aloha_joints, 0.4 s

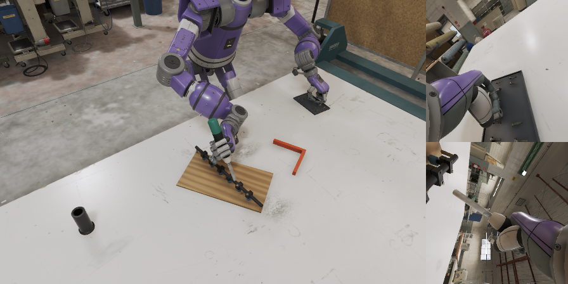R joints 99 53 -95 87 -19 -93 48, 610 -481 928, 5 -99 -16, 91 -2 41, 0, tips 35 64 103, 20 37 69, 5 36 68, -10 33 62. L joints 44 52 -41 129 11 -85 73, 441 229 758, 3 1 -100, -94 -34 -3, 0, tips 18 -40 106, 20 -54 107, 6 -44 70, -10 -40 62. Torso joints 369. Base. Camera 1149 -800 1596, -61 39 -69, 53 85 1
[0.772, 0.908, -0.707, 2.243, 0.190, -1.492, 1.274, 0.00, 0.018, -0.040, 0.106, 0.020, -0.054, 0.107, 0.006, -0.044, 0.070, -0.010, -0.040, 0.062, 1.721, 0.925, -1.650, 1.514, -0.326, -1.622, 0.837, 0.00, 0.035, 0.064, 0.103, 0.020, 0.037, 0.069, 0.005, 0.036, 0.068, -0.010, 0.033, 0.062, 0.369, 0.000, 0.000, 0.000]

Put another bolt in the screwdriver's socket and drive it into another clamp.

[0.779, 0.914, -0.697, 2.261, 0.206, -1.512, 1.269, 0.00, 0.018, -0.043, 0.104, 0.020, -0.050, 0.106, 0.006, -0.044, 0.066, -0.010, -0.041, 0.059, 1.722, 0.928, -1.647, 1.519, -0.322, -1.621, 0.836, 0.00, 0.034, 0.064, 0.102, 0.022, 0.046, 0.057, 0.005, 0.043, 0.059, -0.010, 0.043, 0.054, 0.369, 0.000, 0.000, 0.000]
